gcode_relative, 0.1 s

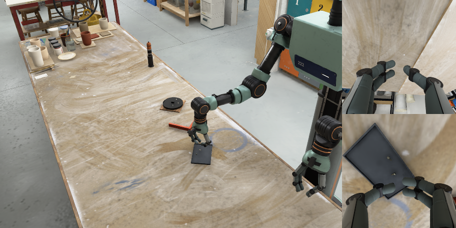R 563 -236 29, 0 0 -100, 32 -95 0, 12, tips 0 -15 130, 12 14 130, -12 14 131. L 500 360 226, 36 10 -93, -18 98 4, 17, tips 0 18 146, 12 -16 146, -12 -16 146. Base. Camera 1221 863 1108, -34 -75 -57, -89 45 -6

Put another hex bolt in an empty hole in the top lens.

T1 G91 G1 X0.6 Y3.1 Z-0.1 A0.0 B0.0 C-7.3 S12.1
T2 G91 G1 X0.0 Y0.0 Z0.0 A0.0 B0.0 C0.0 S17.1
